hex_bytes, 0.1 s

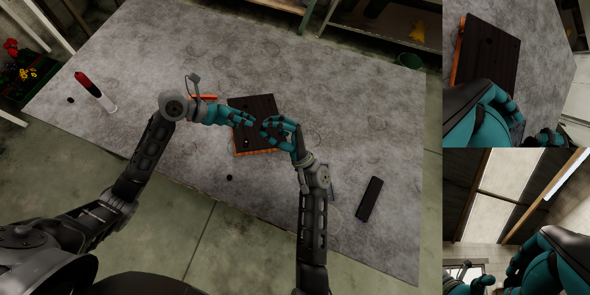R 130 481 246, -92 0 39, 23 -80 56, 14, tips 15 31 125, 25 59 125, 6 61 126, -10 43 56. L 82 483 269, 92 0 -40, -24 -80 -55, 38, tips 15 -20 125, 23 -73 126, 6 -73 125, -10 -40 66. Base. Camera 736, 0 93 36, 100 0 0

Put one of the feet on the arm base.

800800800800800800FED8008008008008008008008008008008008007FB8088318008008009B1800800800800800800800800800800800800800800800
